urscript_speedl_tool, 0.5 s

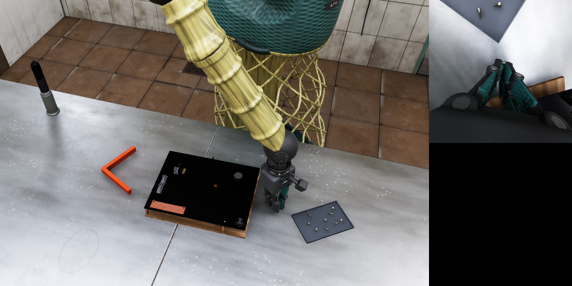R 171 976 686, 4 100 -3, -79 1 -61, 7. Base. Camera 1762, 0 73 69, 100 0 0

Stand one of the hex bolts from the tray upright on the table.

speedl(in_tool([-0.001, -0.001, 0.006, 0.00, 0.00, 0.00]), a=5)
rq_move(238)
set_base([0.000, 0.000, 0.000])
